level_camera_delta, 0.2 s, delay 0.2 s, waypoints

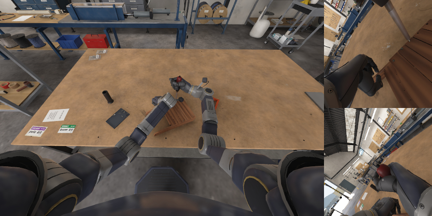R 39 457 497, -97 -3 -23, -23 -8 97, 0, tips 35 65 102, 20 38 68, 5 37 68, -10 32 64, -22 31 61. L -22 645 453, -17 98 -5, 30 0 -95, 1, tips 18 -35 106, 19 -59 108, 7 -43 74, -10 -40 66, -22 -39 59. Base. Head 0 55. Camera 698, 0 82 57, 100 0 0

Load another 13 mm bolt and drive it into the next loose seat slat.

R500499500498500499500t499503498i500508488m500506490r499509491l500511486 L500499500500500499499t500499500i500500500m500500500r500500500l500500500 B500500500 E498501
